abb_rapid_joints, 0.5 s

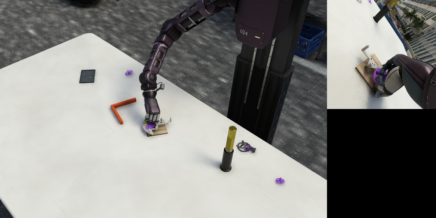R joints 19 49 -45 76 94 -33 -77, 458 -247 26, 22 -2 -98, 46 88 9, 0, tips 15 32 91, 16 46 92, 6 36 59, -9 34 52, -18 34 48. Torso joints 771. Base. Camera 1353 541 1164, -58 -47 -66, -63 77 1
MoveAbsJ [18.7,48.6,-45.3,75.6,94.4,-32.9,-77.4], vmax, fine, tool0;
g_MoveTo 0.0;
Set_thumb [15.1,31.7,90.6];
Set_index [16.1,45.7,91.7];
Set_middle [5.8,36.3,58.7];
Set_ring [-8.7,33.8,52.3];
Set_little [-18.2,33.7,47.6];
Set_torso [771.2];
Set_base [0.0,0.0,0.0];

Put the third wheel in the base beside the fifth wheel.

MoveAbsJ [19.5,48.6,-46.3,75.8,91.9,-32.8,-74.1], vmax, fine, tool0;
Set_thumb [15.4,33.4,89.5];
Set_index [16.0,44.3,91.0];
Set_middle [5.8,36.3,58.6];
Set_ring [-8.7,33.8,52.1];
Set_little [-18.0,33.8,47.7];
Set_base [0.0,-0.1,0.0];
